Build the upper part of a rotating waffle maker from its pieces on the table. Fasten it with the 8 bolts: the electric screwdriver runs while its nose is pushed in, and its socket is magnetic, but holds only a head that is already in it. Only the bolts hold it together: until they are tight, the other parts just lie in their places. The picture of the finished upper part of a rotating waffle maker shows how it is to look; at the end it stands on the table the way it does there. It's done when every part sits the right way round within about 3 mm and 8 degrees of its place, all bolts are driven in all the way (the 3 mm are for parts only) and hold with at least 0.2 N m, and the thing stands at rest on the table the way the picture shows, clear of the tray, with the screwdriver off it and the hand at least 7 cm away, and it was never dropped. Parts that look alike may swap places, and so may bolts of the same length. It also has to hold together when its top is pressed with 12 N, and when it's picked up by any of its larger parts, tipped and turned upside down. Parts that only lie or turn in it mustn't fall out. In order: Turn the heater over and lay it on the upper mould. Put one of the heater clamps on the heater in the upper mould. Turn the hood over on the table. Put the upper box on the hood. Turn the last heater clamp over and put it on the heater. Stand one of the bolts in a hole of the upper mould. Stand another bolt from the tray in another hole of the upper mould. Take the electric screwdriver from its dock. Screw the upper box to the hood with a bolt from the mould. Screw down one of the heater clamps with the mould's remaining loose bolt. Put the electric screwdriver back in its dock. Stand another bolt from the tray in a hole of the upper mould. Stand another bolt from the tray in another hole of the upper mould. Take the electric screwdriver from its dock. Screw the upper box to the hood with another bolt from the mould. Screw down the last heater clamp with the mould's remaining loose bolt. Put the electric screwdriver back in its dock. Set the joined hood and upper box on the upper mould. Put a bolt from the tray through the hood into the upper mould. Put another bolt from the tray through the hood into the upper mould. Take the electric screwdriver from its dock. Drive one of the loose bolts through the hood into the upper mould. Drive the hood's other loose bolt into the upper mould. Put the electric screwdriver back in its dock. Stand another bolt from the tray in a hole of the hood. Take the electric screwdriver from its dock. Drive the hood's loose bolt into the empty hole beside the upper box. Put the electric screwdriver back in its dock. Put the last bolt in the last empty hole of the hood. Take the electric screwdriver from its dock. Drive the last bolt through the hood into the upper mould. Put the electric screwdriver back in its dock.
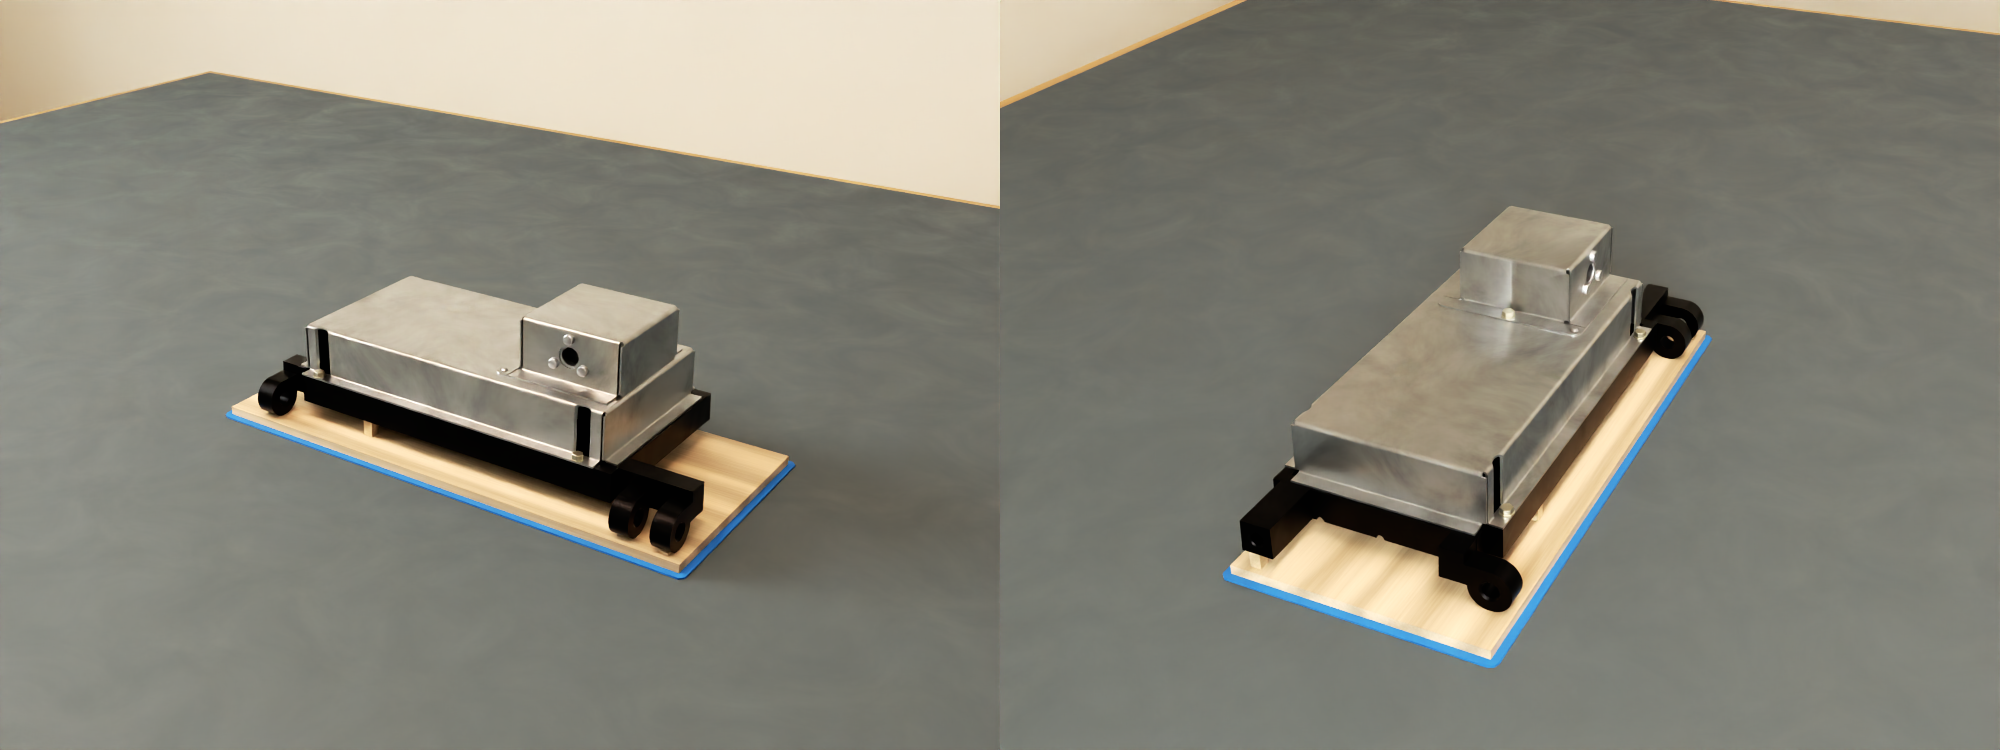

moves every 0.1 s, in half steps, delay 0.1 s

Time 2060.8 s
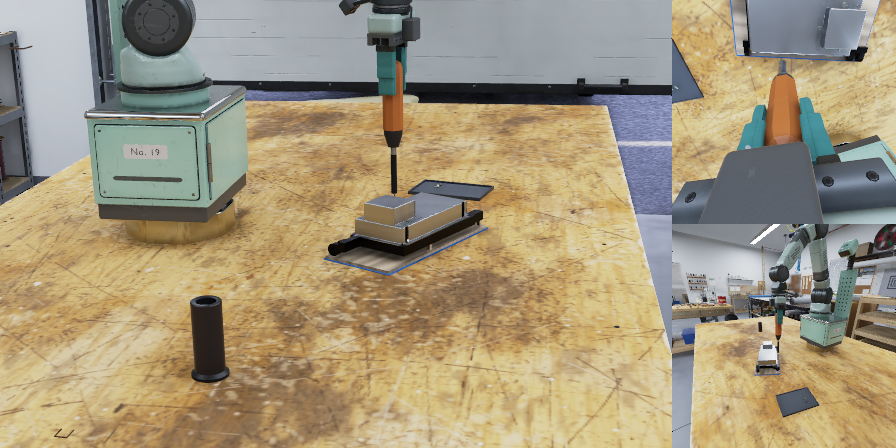C518 R523586692500600500457500410032e465470698

hold
hold
hold
hold
hold
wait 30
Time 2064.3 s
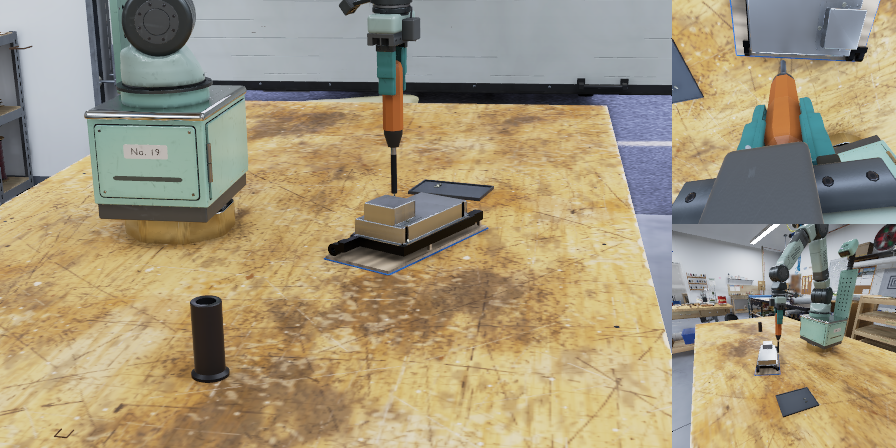C518 R523586692500600500457500410032e465470698

hold
hold
hold
hold
hold
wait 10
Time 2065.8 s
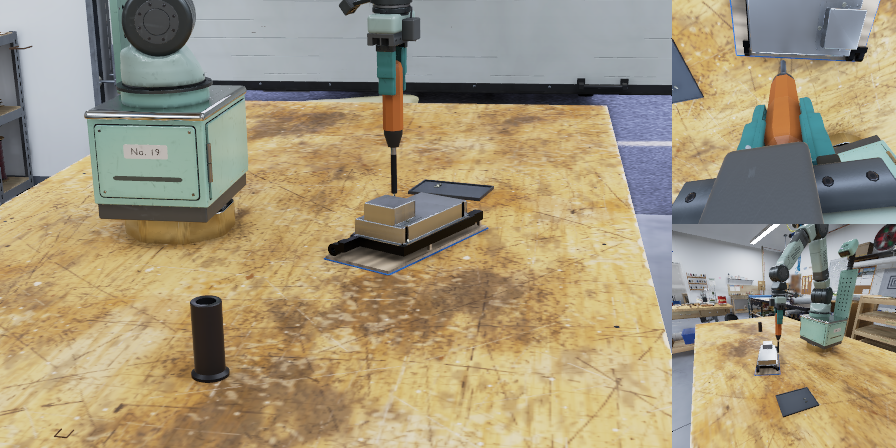C518 R523586692500600500457500410032e465470698

hold
hold
hold
hold
hold
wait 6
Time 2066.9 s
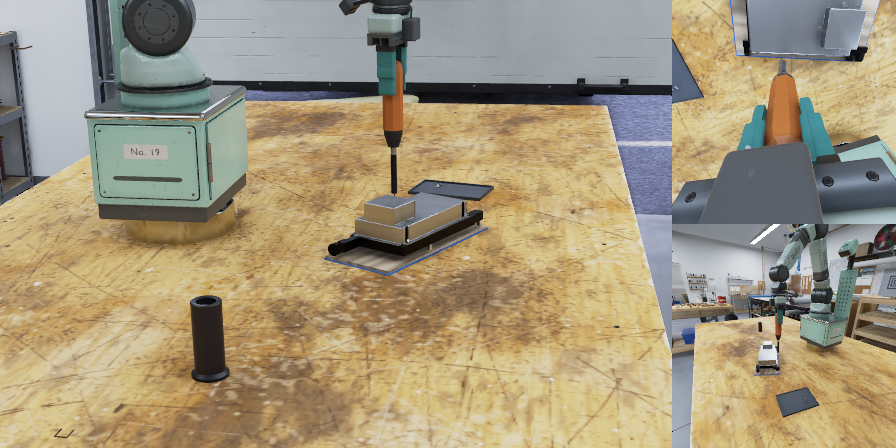C518 R523586692500600500457500410032e465470698

hold
hold
hold
hold
hold
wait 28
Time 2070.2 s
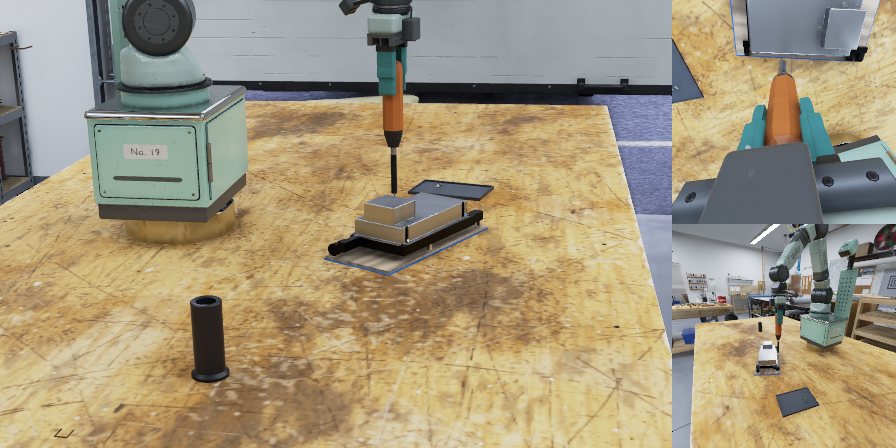C518 R523586692500600500457500410032e465470698

hold
R501500498
R503502497
R504506495
R504512495
R504514495
R503516497
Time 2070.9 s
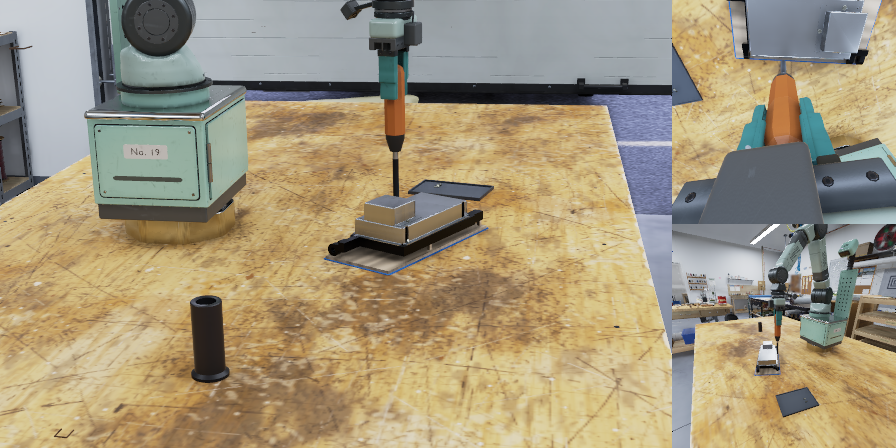C518 R524589691500600500457500410032e468471698

R501514498
R501514498
R501510498
R500506500
hold
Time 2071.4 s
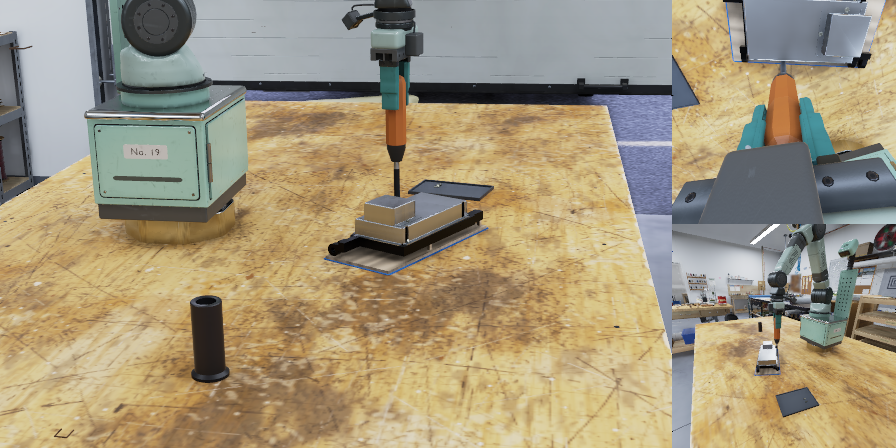C518 R524593691500600500457500410032e471473698

hold
hold
hold
hold
hold
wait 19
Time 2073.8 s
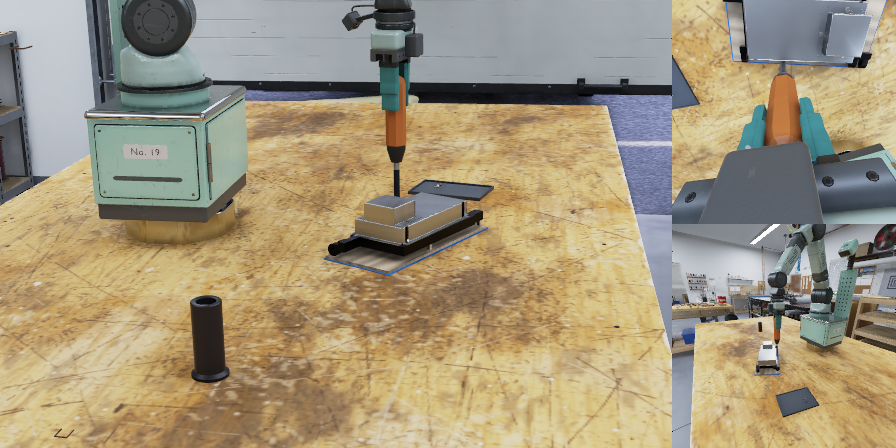C518 R524593691500600500457500410032e471473698

hold
hold
hold
hold
hold
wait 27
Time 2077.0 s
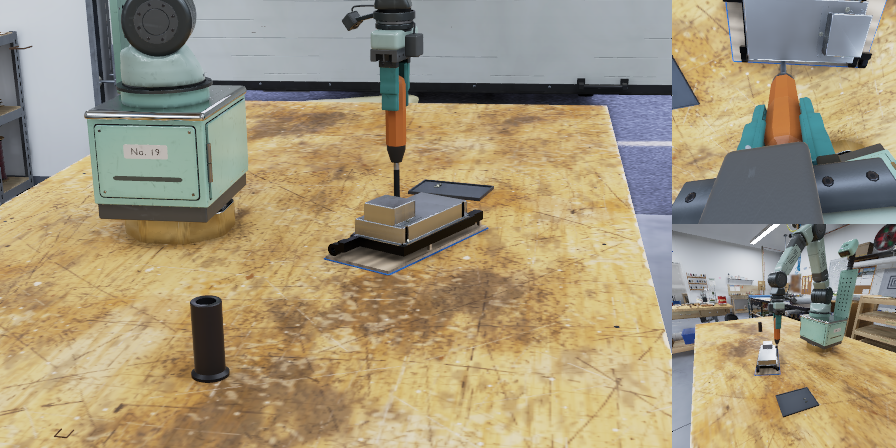C518 R524593691500600500457500410032e471473698

hold
hold
hold
hold
hold
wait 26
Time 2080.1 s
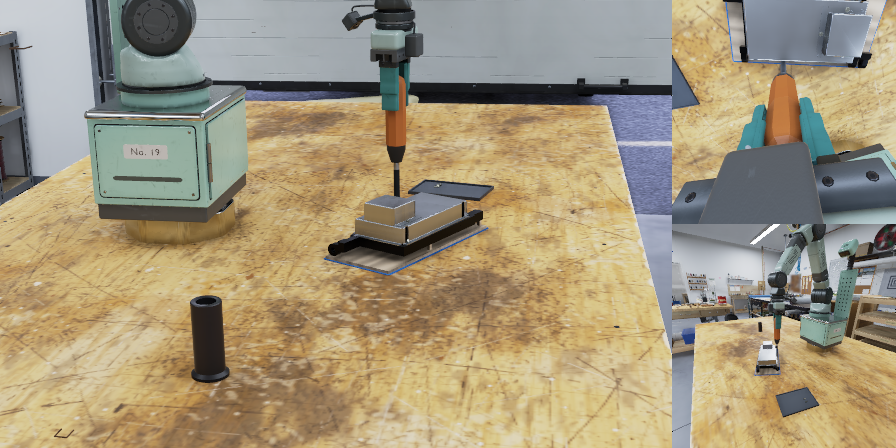C518 R524593691500600500457500410032e471473698

hold
hold
hold
hold
hold
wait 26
